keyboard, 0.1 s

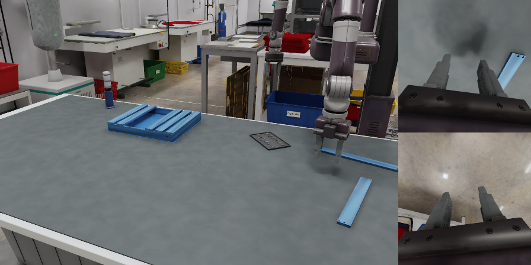R 429 432 1943, 0 100 0, -99 0 -11, 50. L 403 472 948, 0 100 1, 84 0 -55, 50. Base. Camera 532, 0 38 92, 100 0 0

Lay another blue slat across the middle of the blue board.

L> d13 s17
